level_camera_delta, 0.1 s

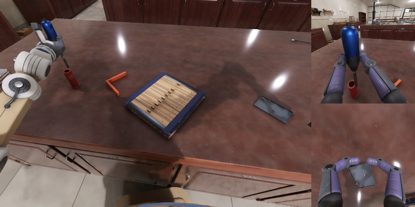R 634 480 292, 0 100 0, -92 0 -39, 14, tips 0 -16 130, 0 15 131. L -394 267 574, -16 10 98, 99 0 16, 25, tips 0 -6 151, 0 -48 156. Base. Head -8 50. Camera 544, 0 77 64, 100 0 0

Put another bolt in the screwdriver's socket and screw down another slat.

R500500500500500500499t500500500i500500500 L532501488500509500485t500446452i500573483 B500500500
